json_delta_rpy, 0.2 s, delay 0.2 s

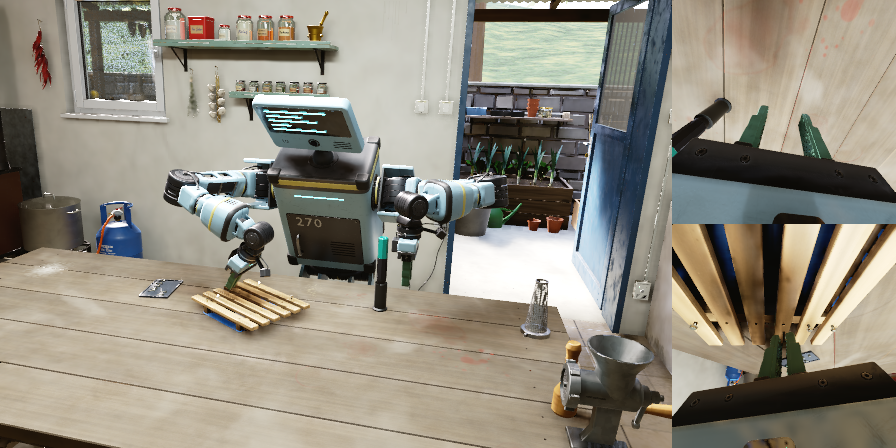R 410 -214 75, -14 -51 -85, 98 -18 -5, 8. L 449 332 172, 0 0 -100, 100 0 0, 44. Base. Camera 1818 453 691, -94 -22 -26, -24 97 3

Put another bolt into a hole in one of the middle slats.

{"right": {"position": {"x": 0.0, "y": 0.0, "z": -3.0}, "grip": 0.00}}
